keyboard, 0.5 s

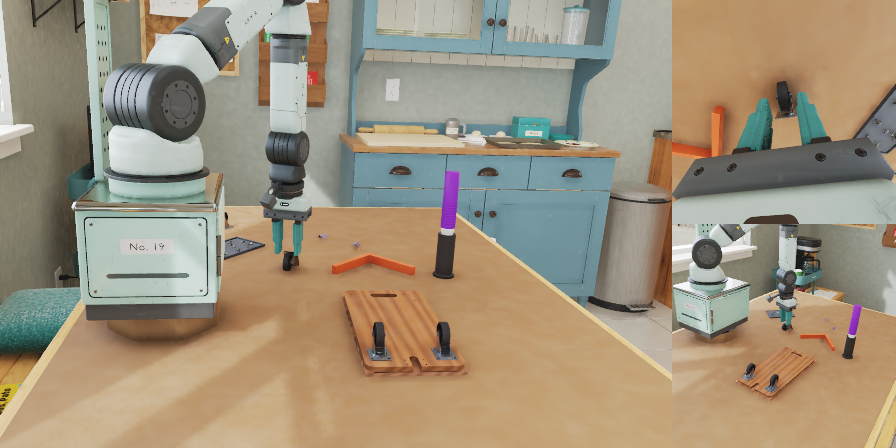R -89 400 1270, 2 100 7, -98 0 20, 32. Camera 453, 1 26 97, 100 -4 0

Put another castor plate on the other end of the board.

> f13
